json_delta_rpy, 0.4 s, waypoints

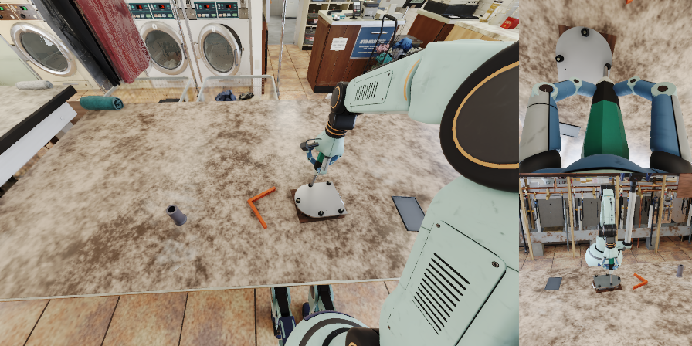R 450 -24 166, -2 4 -100, 96 -27 -3, 29, tips 0 -23 132, 19 10 132, -20 12 132. Base. Camera 57 207 639, 62 -3 -79, -4 -100 0

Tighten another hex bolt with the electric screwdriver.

{"arm": {"position": {"x": -0.1, "y": 0.0, "z": 1.1}, "grip": 0.10, "thumb": {"thumb_x": 0.0, "thumb_y": 18.0, "thumb_z": -12.6}, "index": {"index_x": -25.7, "index_y": -12.1, "index_z": -21.1}, "middle": {"middle_x": 23.3, "middle_y": -15.6, "middle_z": -20.1}}, "base": {"forward": 0.0, "left": -0.2, "turn_left": 0.0}}
